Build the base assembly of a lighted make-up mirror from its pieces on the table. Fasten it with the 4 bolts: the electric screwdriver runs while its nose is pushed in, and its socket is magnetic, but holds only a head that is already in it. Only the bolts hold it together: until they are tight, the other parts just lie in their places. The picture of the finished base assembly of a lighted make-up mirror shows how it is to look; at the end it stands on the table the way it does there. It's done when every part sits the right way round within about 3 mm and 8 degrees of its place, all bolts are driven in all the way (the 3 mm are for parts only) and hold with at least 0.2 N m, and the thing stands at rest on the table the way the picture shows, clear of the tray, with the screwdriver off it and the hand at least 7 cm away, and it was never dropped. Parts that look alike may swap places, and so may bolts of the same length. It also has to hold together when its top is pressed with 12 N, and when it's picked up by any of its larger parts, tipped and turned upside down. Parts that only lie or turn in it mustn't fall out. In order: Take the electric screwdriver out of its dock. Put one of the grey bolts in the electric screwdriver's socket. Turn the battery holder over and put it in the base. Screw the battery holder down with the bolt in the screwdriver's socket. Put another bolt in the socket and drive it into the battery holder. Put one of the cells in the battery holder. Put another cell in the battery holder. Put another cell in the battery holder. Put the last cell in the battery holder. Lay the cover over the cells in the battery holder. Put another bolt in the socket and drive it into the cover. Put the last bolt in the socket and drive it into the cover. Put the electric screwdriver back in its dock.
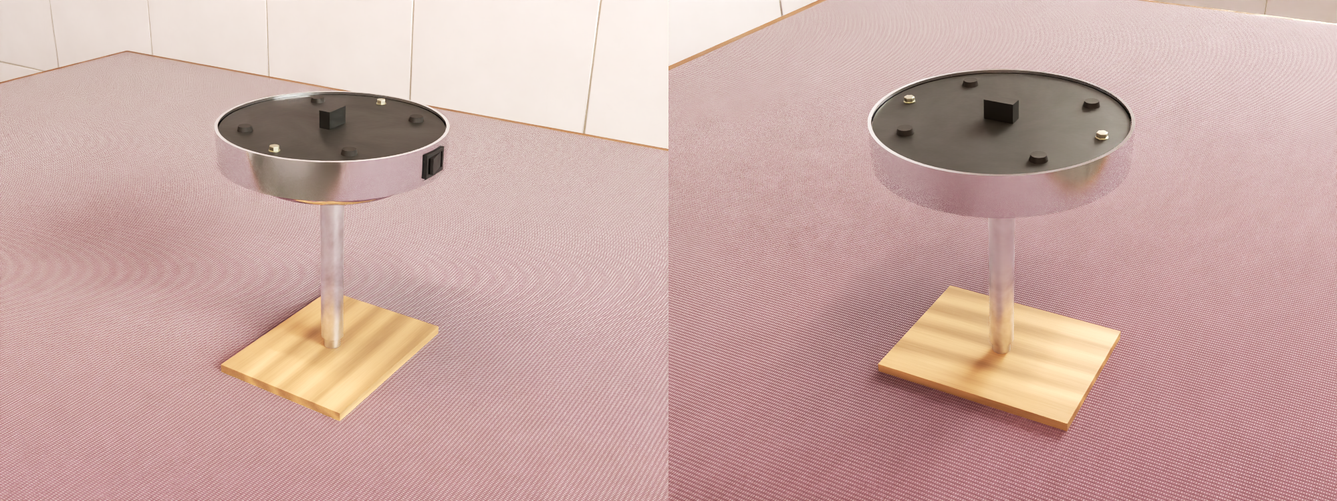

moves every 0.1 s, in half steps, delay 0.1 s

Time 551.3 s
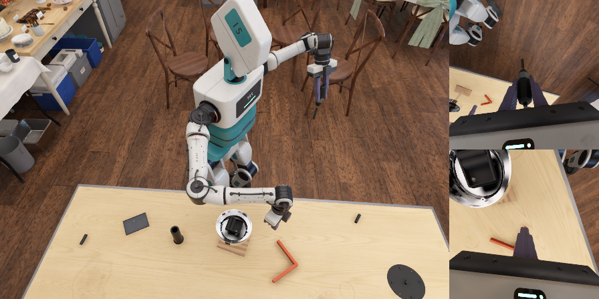C551 R549786371498600502568500573000e475723379 L611723505513595473591499542030e607700589

R576560505499522498500
R571558505499520498500e569520521
R561550504497518499500
R549538500496514498500
R534526498498510497500
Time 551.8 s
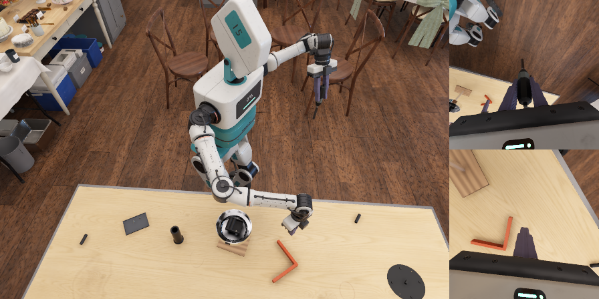C551 R569802372498600502581501558000e495729385 L611723505513596474591499542030e608701588

R521516496499508498500
R511506498
hold
hold
hold
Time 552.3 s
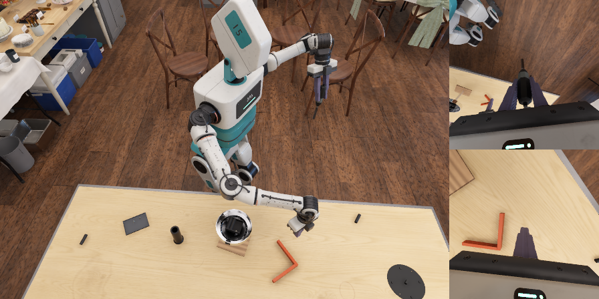C551 R574806372499600501585500553000e501731388 L611723505513595473591499542030e608701588

hold
hold
hold
R504500502500498500500 L500498504 B506500507
R519500512500496500500 L501498516500496500500 B518500522
R544502525500492500500 L504500533500492500500 B533501539
